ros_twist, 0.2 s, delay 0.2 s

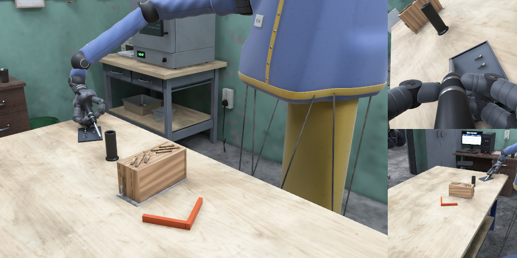R 710 -430 48, -8 89 -44, 81 -20 -56, 16, tips 0 -23 158, 15 19 159, -15 12 160. Base. Camera 939 1100 593, -39 -85 -37, -91 41 0

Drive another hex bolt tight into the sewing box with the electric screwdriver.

twist: {linear: {x: 0.005, y: -0.003, z: 0.002}, angular: {x: 0.05, y: -0.57, z: 0.26}}
gripper: {position: 0.002}
thumb: {thumb_x: 0.000, thumb_y: 0.000, thumb_z: 0.000}
index: {index_x: 0.000, index_y: 0.000, index_z: 0.000}
middle: {middle_x: 0.000, middle_y: 0.000, middle_z: 0.000}
cmd_vel: {linear: {x: 0.000, y: 0.000}, angular: {z: 0.00}}
